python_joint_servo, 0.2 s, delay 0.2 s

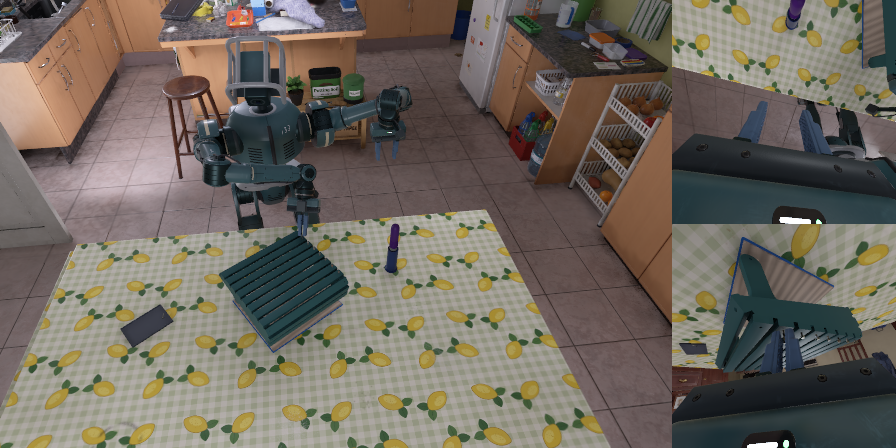R joints 107 0 -106 101 -107 93 -52, 450 23 195, 55 -25 -79, 45 89 3, 6. L joints 136 63 -103 96 -65 116 26, 388 352 404, 0 0 -100, -18 -98 0, 46. Torso joints 347. Base. Camera 1523 -181 1283, -69 21 -70, 31 95 -2
right.servo_j([1.869, 0.005, -1.844, 1.770, -1.868, 1.628, -0.905])
right.gripper.move(0.006)
left.servo_j([2.377, 1.096, -1.793, 1.675, -1.140, 2.022, 0.455])
left.gripper.move(0.046)
torso.move(0.347)
base.move(0.000, 0.000, 0.000)

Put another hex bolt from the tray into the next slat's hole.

right.servo_j([1.857, 0.001, -1.854, 1.766, -1.878, 1.619, -0.900])
right.gripper.move(0.000)
left.servo_j([2.376, 1.095, -1.794, 1.673, -1.140, 2.021, 0.453])
